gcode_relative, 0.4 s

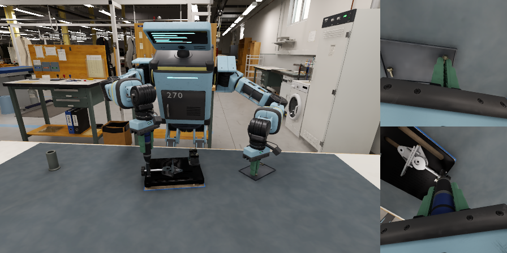R 614 -93 921, 0 0 -100, 86 -50 0, 31. L 529 352 783, 1 0 -100, 56 -83 1, 4. Base. Camera 1337 122 1271, -94 -6 -33, -7 100 1

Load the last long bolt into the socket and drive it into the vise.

T1 G91 G1 X0.0 Y0.0 Z0.0 A0.0 B0.0 C0.0 S0.2
T2 G91 G1 X-0.2 Y-0.3 Z14.4 A0.0 B0.0 C0.0 S0.0
